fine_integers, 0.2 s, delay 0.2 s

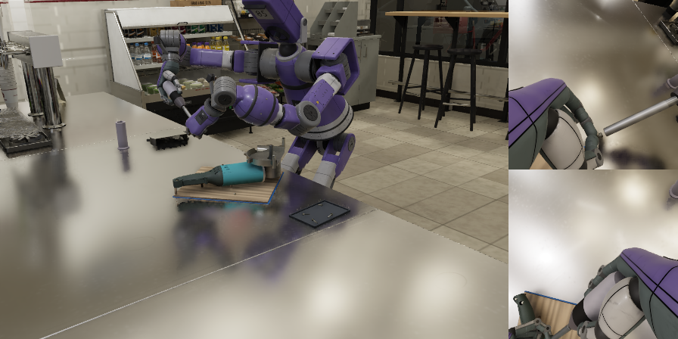R 549 -174 253, 20 81 -55, 28 -58 -76, 29, tips 15 24 124, 24 67 125, 6 68 125, -10 43 55. L 573 -38 156, -60 -52 -60, -80 42 43, 0, tips 17 -39 106, 19 -51 108, 7 -45 63, -10 -43 56. Base. Camera 1630 1075 572, -72 -60 -34, -63 77 -2
54855,-17377,25294,-21691,-1982,-3784,2900,1484,2353,12432,2401,6717,12514,568,6788,12482,-1005,4322,5526,57266,-3830,15619,13309,-17759,764,0,1715,-3881,10598,1920,-5080,10793,676,-4474,6287,-999,-4285,5556,0,0,0

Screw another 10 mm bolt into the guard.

54829,-17393,25387,-21689,-1985,-3794,1400,1884,5253,11532,2147,5035,11939,603,5459,11983,-1002,4320,5529,57246,-3825,15632,13309,-17761,766,47,1905,-4983,9997,2217,-3892,9897,676,-4476,6281,-995,-4229,5572,0,-3,1
